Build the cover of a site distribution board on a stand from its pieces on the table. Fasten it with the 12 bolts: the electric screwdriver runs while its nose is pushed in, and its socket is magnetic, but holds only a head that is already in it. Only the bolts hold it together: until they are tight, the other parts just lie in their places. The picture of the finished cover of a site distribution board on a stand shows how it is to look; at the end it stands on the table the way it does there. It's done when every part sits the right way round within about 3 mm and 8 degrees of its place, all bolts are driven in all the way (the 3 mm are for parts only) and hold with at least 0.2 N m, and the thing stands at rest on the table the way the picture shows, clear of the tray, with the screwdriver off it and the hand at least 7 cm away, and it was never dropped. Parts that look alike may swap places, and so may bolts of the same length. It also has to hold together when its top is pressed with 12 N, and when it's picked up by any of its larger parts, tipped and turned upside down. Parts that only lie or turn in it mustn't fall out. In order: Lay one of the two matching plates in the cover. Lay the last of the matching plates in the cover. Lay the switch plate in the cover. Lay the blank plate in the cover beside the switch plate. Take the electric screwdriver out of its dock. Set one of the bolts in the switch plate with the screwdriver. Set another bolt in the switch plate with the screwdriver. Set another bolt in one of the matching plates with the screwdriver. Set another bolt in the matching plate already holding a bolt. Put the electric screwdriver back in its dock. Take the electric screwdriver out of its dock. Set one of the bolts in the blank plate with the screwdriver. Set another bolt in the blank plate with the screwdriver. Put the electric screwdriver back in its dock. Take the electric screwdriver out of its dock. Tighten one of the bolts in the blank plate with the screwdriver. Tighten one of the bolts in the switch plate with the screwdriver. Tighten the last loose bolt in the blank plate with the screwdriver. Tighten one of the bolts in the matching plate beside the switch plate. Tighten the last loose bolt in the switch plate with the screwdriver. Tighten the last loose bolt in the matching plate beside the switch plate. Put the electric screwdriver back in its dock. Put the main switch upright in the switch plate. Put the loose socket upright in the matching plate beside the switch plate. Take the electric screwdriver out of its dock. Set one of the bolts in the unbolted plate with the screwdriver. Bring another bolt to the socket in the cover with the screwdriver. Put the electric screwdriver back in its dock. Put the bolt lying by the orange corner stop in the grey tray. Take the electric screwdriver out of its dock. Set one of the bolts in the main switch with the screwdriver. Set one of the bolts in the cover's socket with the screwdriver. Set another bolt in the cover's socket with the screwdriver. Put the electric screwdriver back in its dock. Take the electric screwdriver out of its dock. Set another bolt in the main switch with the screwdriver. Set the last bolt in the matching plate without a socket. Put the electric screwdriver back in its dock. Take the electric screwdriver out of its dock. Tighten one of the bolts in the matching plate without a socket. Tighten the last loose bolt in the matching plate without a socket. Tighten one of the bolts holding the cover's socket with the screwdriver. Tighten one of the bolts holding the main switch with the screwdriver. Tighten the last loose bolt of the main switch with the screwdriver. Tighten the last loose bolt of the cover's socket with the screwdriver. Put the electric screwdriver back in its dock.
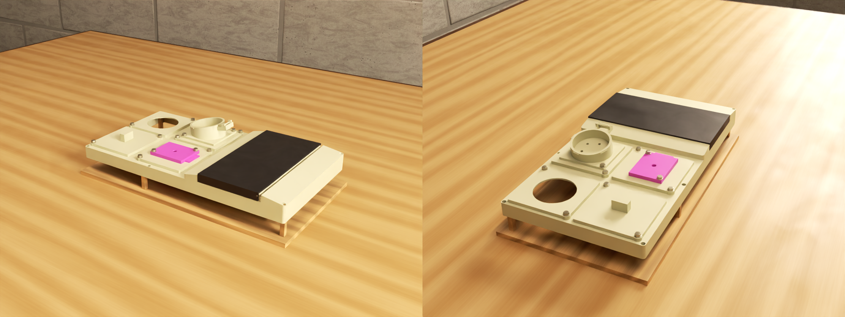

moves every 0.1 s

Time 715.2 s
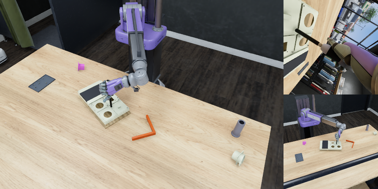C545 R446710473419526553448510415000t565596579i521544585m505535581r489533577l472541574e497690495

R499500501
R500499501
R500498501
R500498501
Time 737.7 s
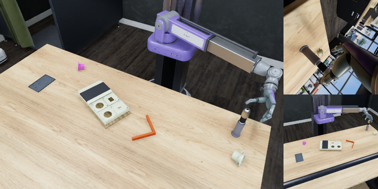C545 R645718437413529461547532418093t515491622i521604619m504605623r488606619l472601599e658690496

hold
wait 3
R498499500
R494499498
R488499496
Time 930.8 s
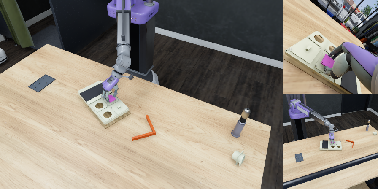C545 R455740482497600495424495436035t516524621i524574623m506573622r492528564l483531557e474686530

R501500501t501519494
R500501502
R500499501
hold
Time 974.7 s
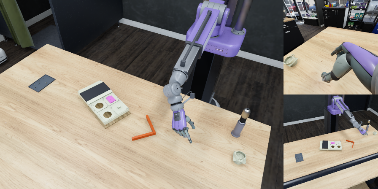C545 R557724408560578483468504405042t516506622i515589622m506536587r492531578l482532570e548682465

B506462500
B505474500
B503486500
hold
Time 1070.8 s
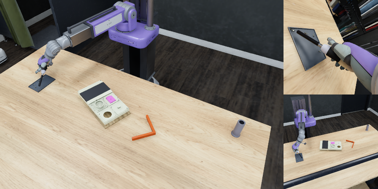C545 R342743549505598521400504506000t565596579i521546588m505537583r489535579l472540574e384692560

R498503501499498500500
R495506500499496501500
R494507500499495501500
R495506500499496500500
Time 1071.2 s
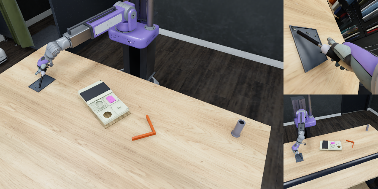C545 R340746549503598520400503500000t565596579i521546588m505537583r489535579l472540574e383694561

R497504500499497500500
hold
R500499501
hold
hold
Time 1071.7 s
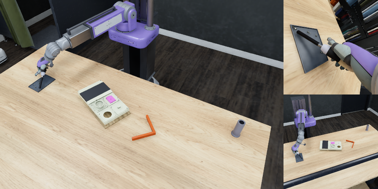C545 R339747549503598520400503498000t565596579i521546588m505537583r489535579l472540574e383696562

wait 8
R500499500
R501500499
R502501498500499500500
R500501498
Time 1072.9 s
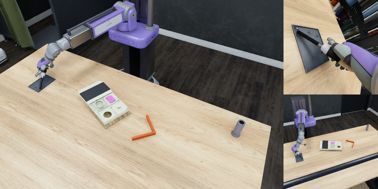C545 R340748548503598520400503497000t565596579i521546588m505537583r489535579l472540574e383696561

R497501499
R497500499
R498499499i500498496
R499500498
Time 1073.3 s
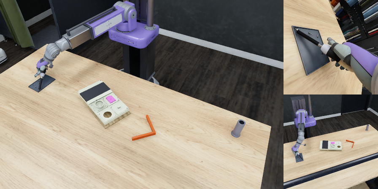C545 R338748547503598520400503497000t565596579i521546588m505537583r489535579l472540574e382697561

R500500498500501500500
R505503498499504500500
R509506499497508500500
R513509498495509501500
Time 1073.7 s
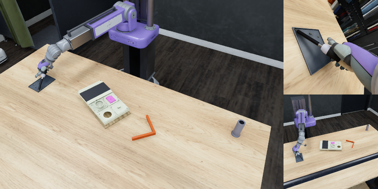C545 R341750546503599515400503505000t565596579i521546588m505537583r489535579l472540574e383698560

R514511496495509501500
R511511496495507501500
R507511496495505501500m500499495
R504509497497502501500
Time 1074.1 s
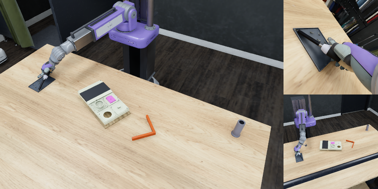C545 R345754545502600504401501515000t564597578i521546588m505537583r489535579l472540574e388701561

R502507498499500500500
R500505498500499500500
R500505498500499500500
R500504498500499500500
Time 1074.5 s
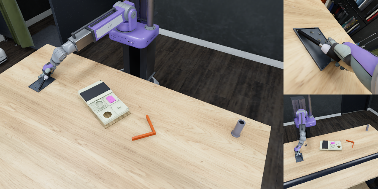C545 R345756544500600499401500516000t564597578i521546588m505537583r489535579l472540574e389703563

R500504498
Rr500499496
R499501498
hold
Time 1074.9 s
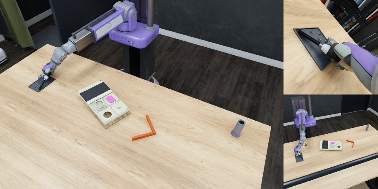C545 R345756544500600498401500516000t564597578i521546588m505537583r489535579l472540574e389704564

hold
hold
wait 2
R500498499504499499500
R500493501505499498500
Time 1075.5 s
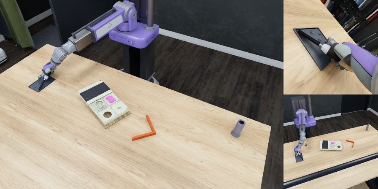C545 R345756545500600499401500516000t564597578i521546588m505537583r489535579l472540574e389704564

R499491502506499498500
R499490501506499498500
R498489503506499498500
R497488505506498499500
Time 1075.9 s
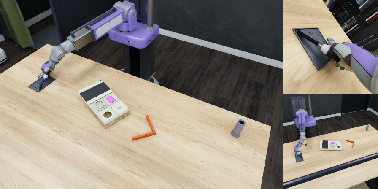C545 R345752546503600506401502515000t565596579i521546588m505537583r489535579l472540574e388700562

R495484507507496499500
R494479507510494498500
R495479506509495498500
R497483504506497498500
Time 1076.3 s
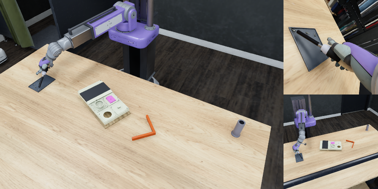C545 R342745548504598518400503508000t565596579i521546588m505537583r489535579l472540574e385694560

R499490503504498499500
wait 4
R500498501
hold
hold
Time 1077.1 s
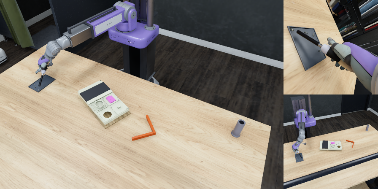C545 R342743549505597522400503507000t565596579i521546588m505537583r489535579l472540574e384692560

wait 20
R500496500501499500500
R498493499503498501500
R496489496506496502500
R493485493510493502500
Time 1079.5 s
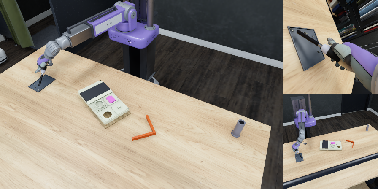C545 R341741548503596527400502504000t565596579i521546588m505537583r489535579l472540574e384691557

R492482490513491502500
R491482489514491503500
R492482488514491503500
R493481488515491503500
